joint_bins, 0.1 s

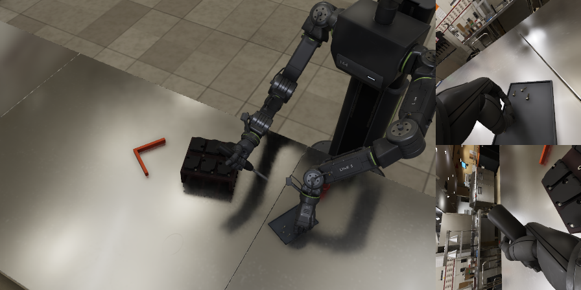R joints 37 3 -23 78 -1 -33 149, 733 -46 225, 73 64 25, 62 -45 -64, 0, tips 30 55 86, 17 30 60, 5 28 59, -7 25 56, -18 25 53. L joints 85 22 -122 69 53 -53 106, 655 174 14, 4 -8 -100, -85 -52 1, 0, tips 15 -34 90, 16 -45 92, 5 -37 57, -8 -35 51, -17 -33 46. Torso joints 688. Base. Camera 1361 515 1326, -45 -46 -76, -71 71 0

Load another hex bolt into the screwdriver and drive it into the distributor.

128 128 128 128 128 128 128 0 128 128 128 128 128 128 128 128 128 128 128 128 128 128 128 127 126 130 129 129 117 140 0 128 128 128 128 128 128 128 128 128 128 128 128 128 128 128 128 128 128 128
